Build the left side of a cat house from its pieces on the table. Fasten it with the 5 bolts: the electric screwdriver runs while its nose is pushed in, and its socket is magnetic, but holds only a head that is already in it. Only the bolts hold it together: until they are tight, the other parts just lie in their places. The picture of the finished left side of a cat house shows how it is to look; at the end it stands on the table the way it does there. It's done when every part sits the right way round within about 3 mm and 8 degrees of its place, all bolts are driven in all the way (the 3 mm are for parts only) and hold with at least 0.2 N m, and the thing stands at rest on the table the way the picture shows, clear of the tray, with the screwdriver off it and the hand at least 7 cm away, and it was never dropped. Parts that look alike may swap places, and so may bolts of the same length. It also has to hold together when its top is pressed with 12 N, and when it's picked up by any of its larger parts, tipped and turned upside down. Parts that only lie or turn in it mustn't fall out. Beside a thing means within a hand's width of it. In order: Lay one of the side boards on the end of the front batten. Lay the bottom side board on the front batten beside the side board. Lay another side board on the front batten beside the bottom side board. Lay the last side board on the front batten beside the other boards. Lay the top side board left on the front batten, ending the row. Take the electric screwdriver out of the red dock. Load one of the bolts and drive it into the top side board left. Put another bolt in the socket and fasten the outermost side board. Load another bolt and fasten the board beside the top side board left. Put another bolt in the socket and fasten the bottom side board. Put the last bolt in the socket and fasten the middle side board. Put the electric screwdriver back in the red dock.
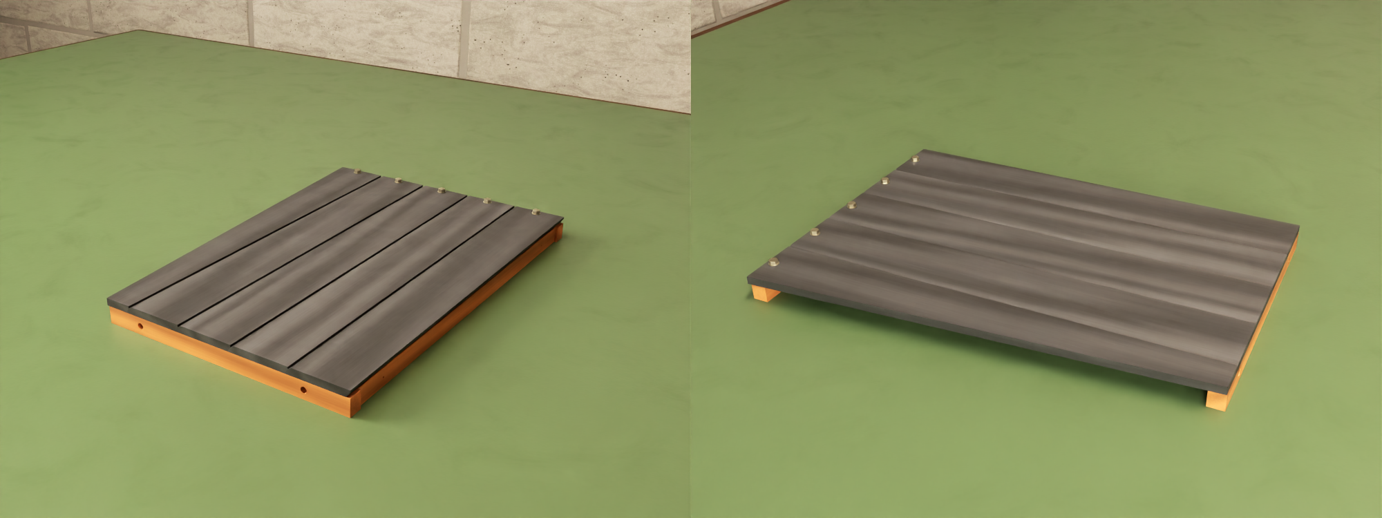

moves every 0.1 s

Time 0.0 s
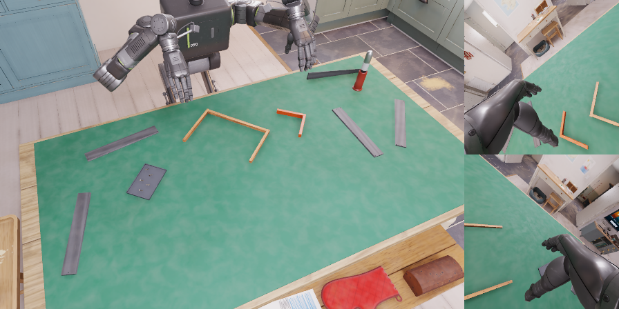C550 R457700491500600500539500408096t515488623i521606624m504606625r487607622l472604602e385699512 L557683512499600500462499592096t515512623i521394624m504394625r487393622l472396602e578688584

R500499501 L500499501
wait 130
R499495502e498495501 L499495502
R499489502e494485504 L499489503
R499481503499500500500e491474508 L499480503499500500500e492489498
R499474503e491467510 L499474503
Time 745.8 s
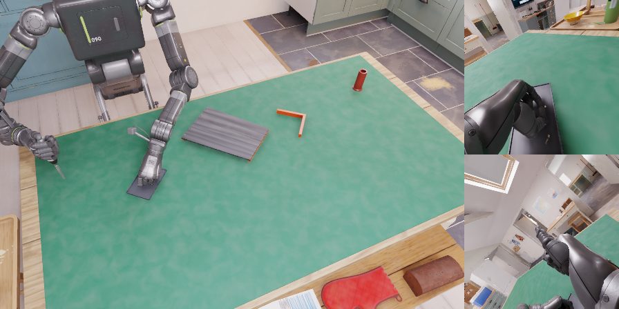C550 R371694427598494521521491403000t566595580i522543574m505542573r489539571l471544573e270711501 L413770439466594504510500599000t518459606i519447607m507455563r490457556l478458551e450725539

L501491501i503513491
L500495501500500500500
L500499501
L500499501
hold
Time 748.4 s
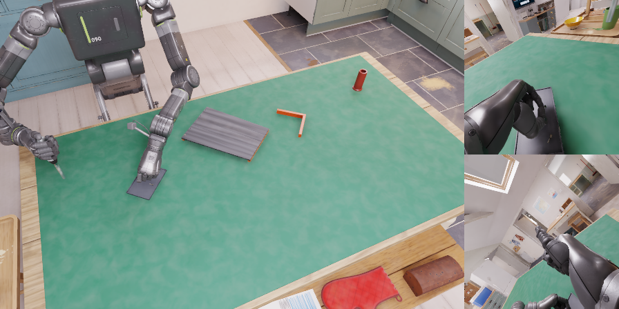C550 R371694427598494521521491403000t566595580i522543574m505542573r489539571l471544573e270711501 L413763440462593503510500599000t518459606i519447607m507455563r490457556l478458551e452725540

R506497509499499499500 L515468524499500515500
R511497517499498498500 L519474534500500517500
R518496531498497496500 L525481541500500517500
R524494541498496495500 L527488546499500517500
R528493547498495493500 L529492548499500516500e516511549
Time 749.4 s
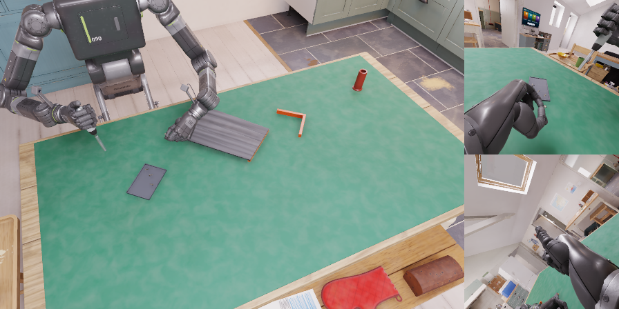C550 R393689462592479534530481407000t565595580i522543574m505542573r489539571l471544573e280727512 L436748480421561501507507600000t518459606i519447607m507455563r490457556l478458551e469732581

R530494547498495493500e523520514 L525497547500500515500
R531494548497495493500 L524495546500501515500
R531495547497495493500 L519493542500501515500
R532494547497494493500 L513490535499500514500
R532495546498494493500e536519523 L505489523500500512500
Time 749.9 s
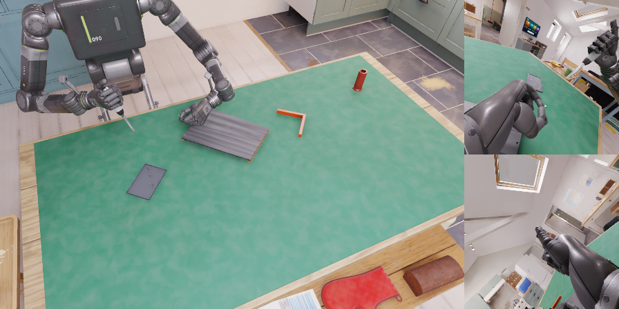C550 R409686486585469543535473410000t565595580i522543574m505542573r489539571l471544573e295738521 L446744501408540500505510599000t518459606i519447607m507455563r490457556l478458551e469731600

R532496546498495493500e537517526 L500489512500500508500
R532496545498495493500 L498493504
R530494543497495493500e538511528
R529493542497495493500e536508528 L499500499500501500500
R527493540498495494500
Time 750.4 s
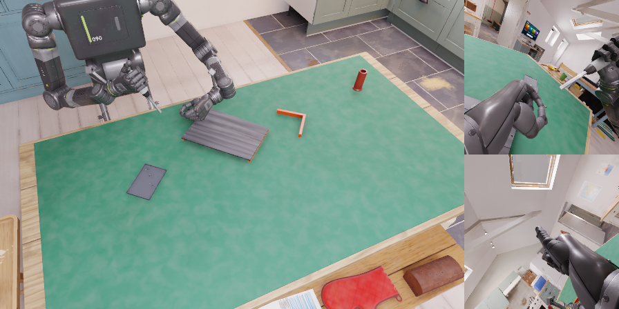C550 R425683509576460551539464415000t565595580i522543574m505542573r489539571l471544573e315744536 L446741505406533500504510599000t518459606i519447607m507455563r490457556l478458551e468730603

R521494532498496495500
R514496522
R507498511499499499500
hold
hold
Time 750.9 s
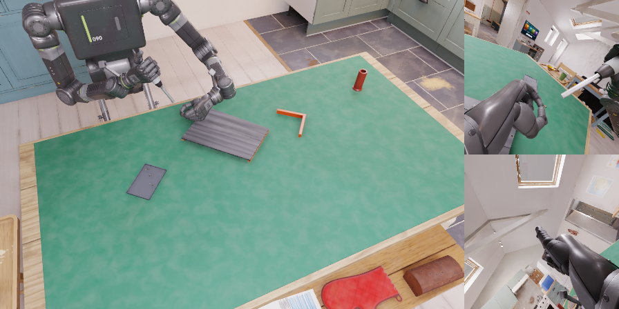C550 R431681520572458555540461417000t565595580i522543574m505542573r489539571l471544573e323745543 L446741505406533501504510599000t518459606i519447607m507455563r490457556l478458551e468731602

hold
hold
hold
hold
hold
hold
hold
hold
hold
hold
L499499499
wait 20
L499499499499498501500
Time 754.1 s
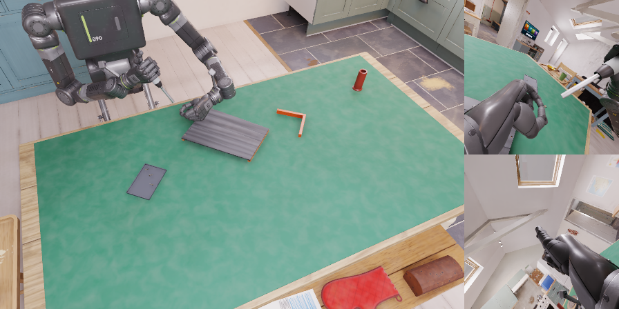C550 R431681520572458555540461417000t565595580i522543574m505542573r489539571l471544573e323745543 L446741505406533501504510599000t518459606i519447607m507455563r490457556l478458551e468731602

L498497500496492501500
L497494502492485501500
R499499500 L495491503488478502500
L494490504486475503500
L493490503486474503500
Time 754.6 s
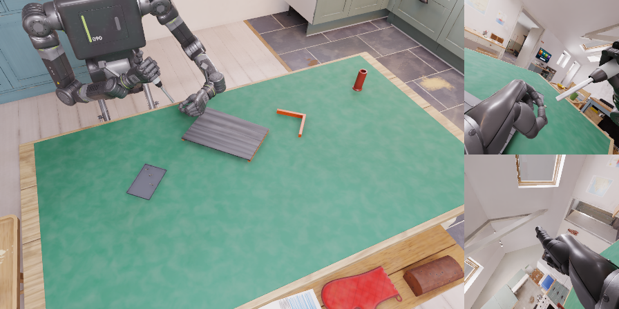C550 R431681520572458555540461417000t565595580i522543574m505542573r489539571l471544573e323745543 L445737505410527466473527592000t518459606i519447607m507455563r490457556l478458551e454735614

L493490502488478502500
L494490500492486501500
L496492499496493501500
L498495499
hold
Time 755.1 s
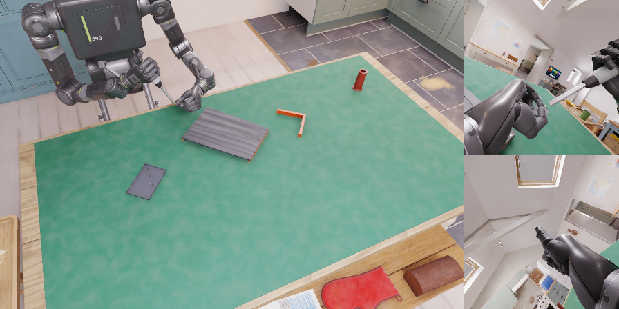C550 R431681520572458555540461417000t565595580i522543574m505542573r489539571l471544573e323745543 L444733505418521447456535583000t518459606i519447607m507455563r490457556l478458551e438737620

hold
hold
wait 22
L498498498
L496497498
L495496498
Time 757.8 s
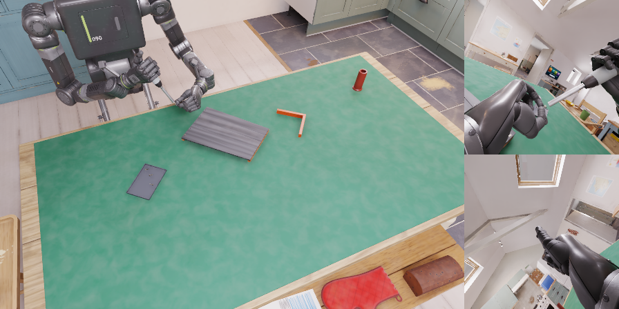C550 R431681520572458555540461417000t565595580i522543574m505542573r489539571l471544573e323745543 L443732505417521447456535583000t518459606i519447607m507455563r490457556l478458551e438737620

L496496499
L497496499
L498497498
hold
hold
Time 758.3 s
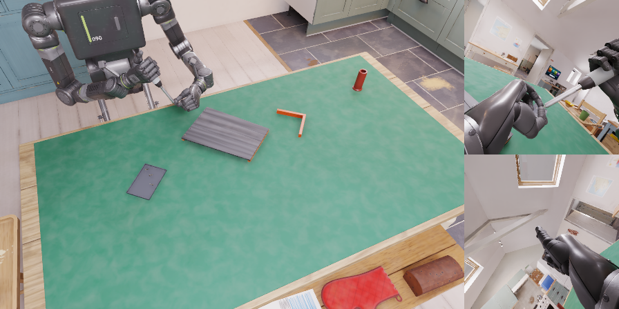C550 R431681520572458555540461417000t565595580i522543574m505542573r489539571l471544573e323745543 L442731504418521447456535583000t518459606i519447607m507455563r490457556l478458551e438737620

hold
L499499499
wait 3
R500500498500500499500 L500498498499500500500
L500496498
L500497498t503486491
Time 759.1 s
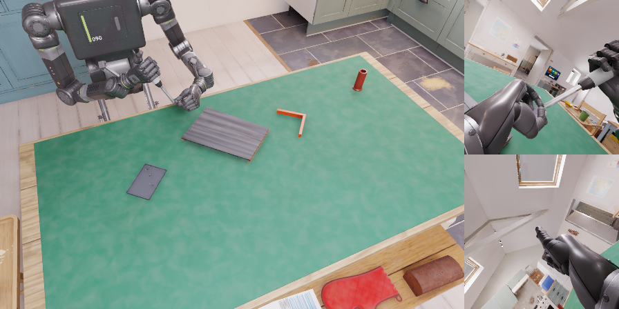C550 R431681520572458555540460417000t565595580i522543574m505542573r489539571l471544573e323745543 L442730504418520447456535582000t517459606i519447607m507455563r490457556l478458551e437737620

L498498498
L497500498
L497500499
L497500500
L497499501
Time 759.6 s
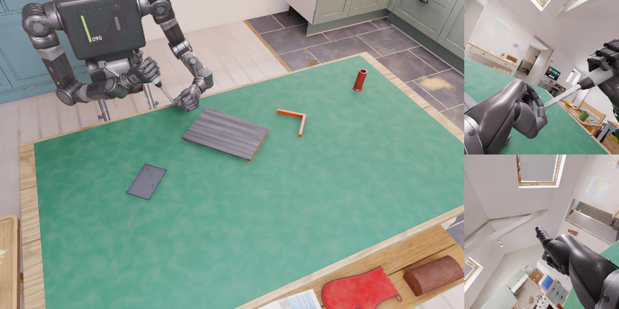C550 R431681520572458555540461417000t565595580i522543574m505542573r489539571l471544573e323745543 L441731504418520447456535582000t518459606i519447607m507455563r490457556l478458551e437737620

R500499499 L498499501
Rr499501496 L498499501
L499498500
L500498500
L501497500
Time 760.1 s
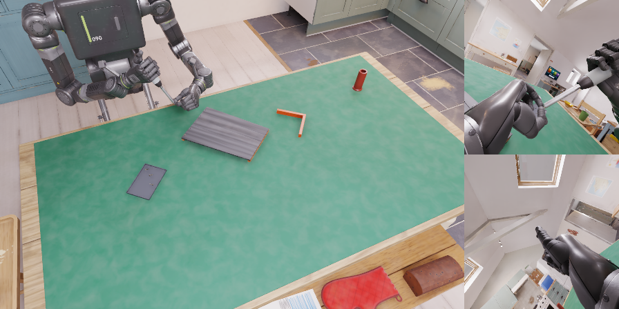C550 R431681520572458555540461417000t565595580i522543574m505542573r488538571l471544573e323745543 L441731505417520447456535582000t518459606i519447607m507455563r490457556l478458551e437737620

L501497499
L501497498
L501498497
L500498497
L499499497
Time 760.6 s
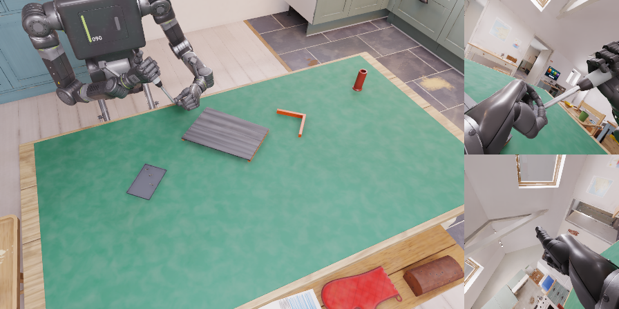C550 R431681520572457555540461417000t565595580i522543574m505541573r488538571l471544573e324745543 L442730505417520447456535582000t518459606i519447607m507455563r490457556l478458551e437737620

L497500498
L496501499501502500500
L497500499503506499500
L499499499506510499500
R500499499 L500499498507511499500
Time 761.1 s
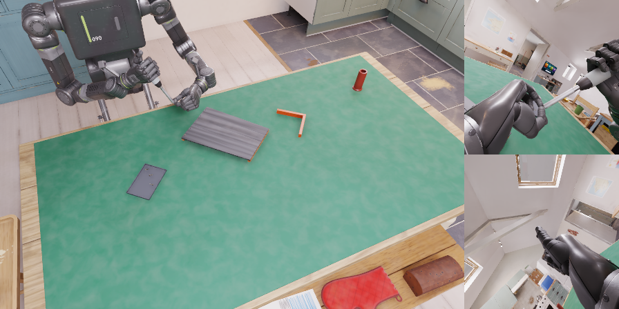C550 R431681520572458555540461417000t565595580i522543574m505541573r488538571l471544573e323745543 L441730505413523456464531588000t518459606i519447607m507455563r490457556l478458551e443736619

L500499498507512499500
L499499498507512499500
L499499498507512499500
L499498498507512499500
L500498498506511499500
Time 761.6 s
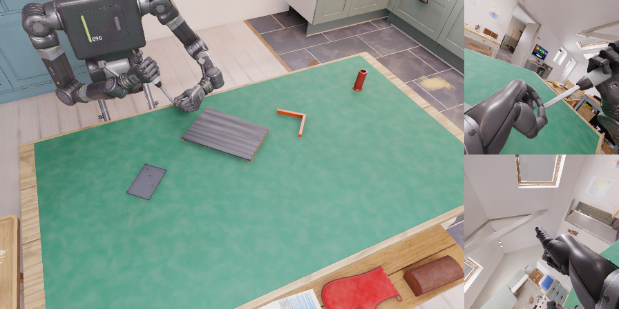C550 R431681520572458555540461417000t565595580i522543574m505541573r488538571l471544573e323745543 L440731505407528478484521596000t518459606i519447607m507455563r490457556l478458551e457733614

hold
hold
Rr500501496
hold
hold
hold
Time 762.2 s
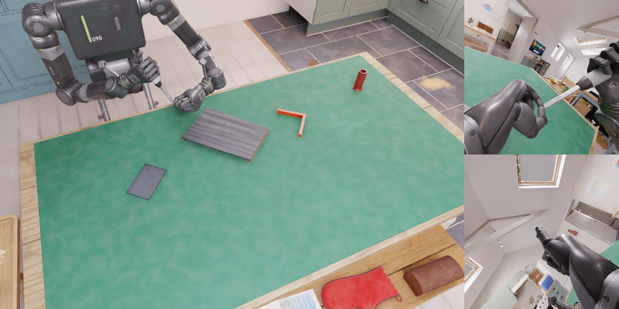C550 R431681520572458555540461417000t565595580i522543574m505541573r488538571l471544573e323745543 L441731505406529482487520597000t518459606i519447607m507455563r490457556l478458551e460732612

hold
hold
L499500499
L500501499
L500502499
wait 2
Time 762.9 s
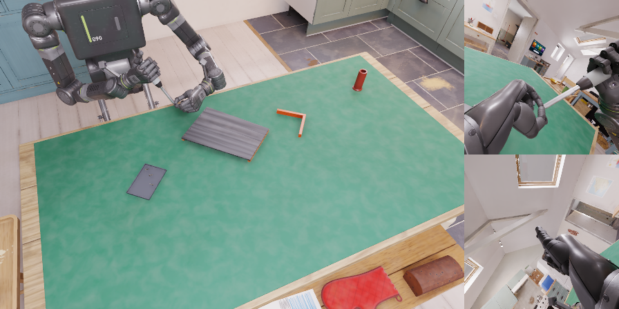C550 R431682520572457555540461417000t565595580i522543574m505541573r488538571l471544573e323745543 L441731505406529482487520597000t518459606i519447607m507455563r490457556l478458551e460732612

hold
hold
hold
hold
hold
hold
hold
L500500498
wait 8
Lt501490494i502509494
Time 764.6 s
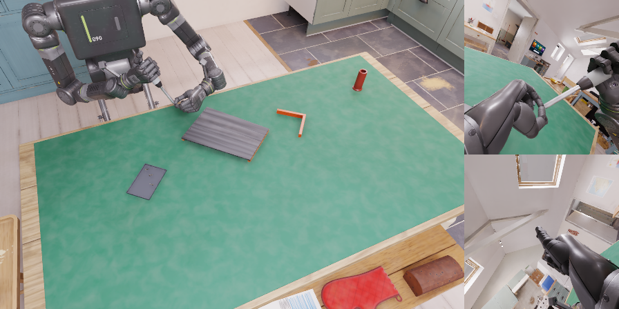C550 R431681520572457555540461417000t565595580i522543574m505541573r488538571l471544573e324745544 L441731505406529482487520597000t518459606i519447607m507455563r490457556l478458551e460732612

Lt500497498i500503498
Lt500501500i500499500
Lt500502500
L499500499t500502500i500498500
Lt500503500i500497500
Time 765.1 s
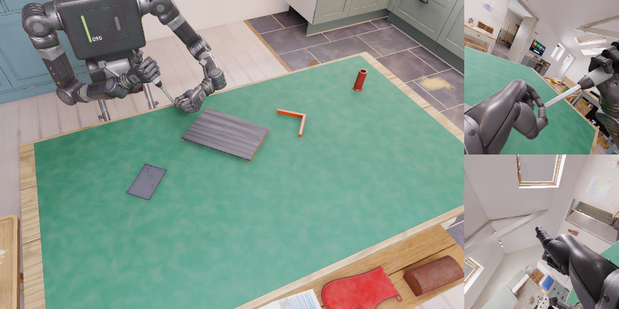C550 R431681520572457555540461417000t565595580i522543574m505541573r488538571l471544573e323745543 L441731505406529482487520597000t518461606i519445607m507455563r490457556l478458551e460732612

Lt500504500i499496500
Lm500501503r500501502l500501501
Li499498500m500501506r500502505l500500503
Lr500501504l500501503
Lt499501500i500499500m499500506r500503504l501502506
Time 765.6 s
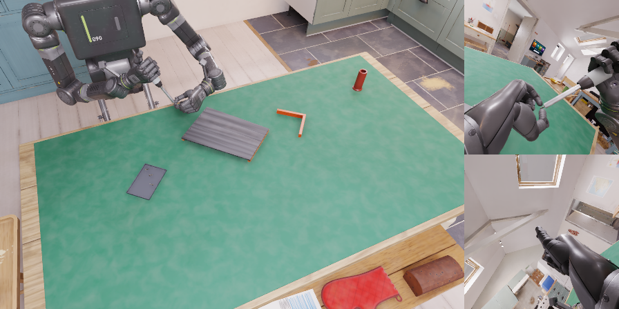C550 R431681520572457555540461417000t565595580i522543574m505541573r488538571l471544573e324745544 L441731505406529482487520597001t518465606i518441607m507456568r490458560l478459554e460732612

L501500499m500500502r500502504
L504501499t500502500i500498500m500500502l500500503
L508502500m500500502r500500502l500500502
L513503500r500500502
L520504501m500500502
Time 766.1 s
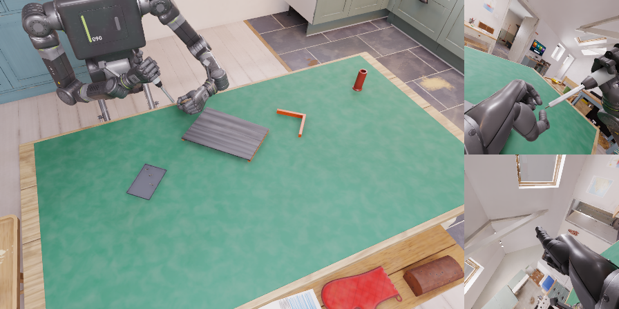C550 R431681520572457555540461417000t565595580i522543574m505541573r488538571l471544573e324745544 L445732506406529482487520597004t518467606i518439607m506457572r490460565l479461559e461732611

L526505502m500500502
L529505503r500499501
L528505502
L520504502
L514502501
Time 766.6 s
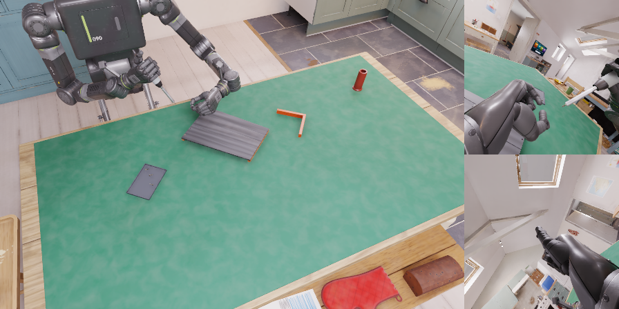C550 R431681520572457555540461417000t565595580i522543574m505541573r488538571l471544573e324745544 L457735507406529482487520597004t518467606i518439607m506457574r490460566l479461559e465731609

L507501501
hold
hold
hold
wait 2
B500507500
